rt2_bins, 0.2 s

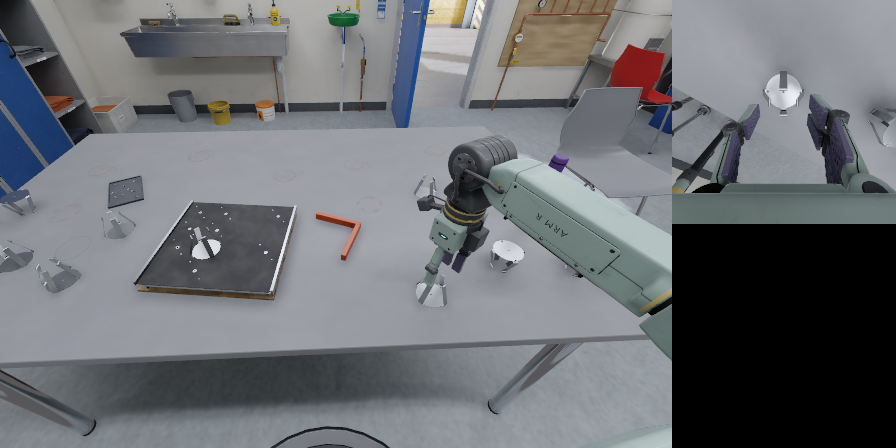R 609 -234 90, 0 -1 -100, 58 -81 0, 62. Base. Camera 239 -4 556, 74 -3 -67, -4 -100 0

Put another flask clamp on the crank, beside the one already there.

0 128 128 117 128 128 128 123 128 128 128
